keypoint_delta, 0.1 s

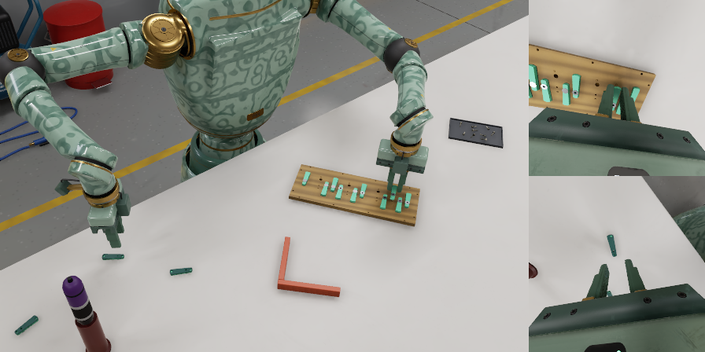R -314 872 745, 3 100 2, -3 -2 100, 30. L 328 904 937, 0 100 0, 96 0 -30, 13. Base. Camera 1704, 0 68 73, 100 -1 0

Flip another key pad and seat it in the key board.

R497519498493498496495500496 L500500499496501502504501500 B500500500
